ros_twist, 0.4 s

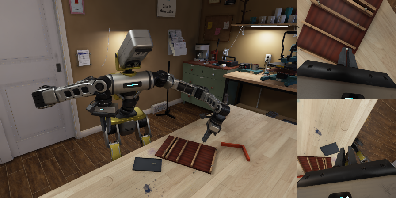R 386 -223 256, 0 0 -100, -57 -82 0, 11. L 415 330 73, -19 -31 -93, -80 60 -4, 6. Base. Camera 1121 -346 679, -85 38 -36, 41 91 0

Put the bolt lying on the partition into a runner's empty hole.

right_twist: {linear: {x: 0.000, y: 0.000, z: 0.000}, angular: {x: 0.00, y: 0.00, z: 0.00}}
right_gripper: {position: 0.011}
left_twist: {linear: {x: -0.015, y: -0.012, z: -0.025}, angular: {x: -0.59, y: 0.54, z: 0.03}}
left_gripper: {position: 0.000}
cmd_vel: {linear: {x: 0.000, y: 0.000}, angular: {z: 0.000}}
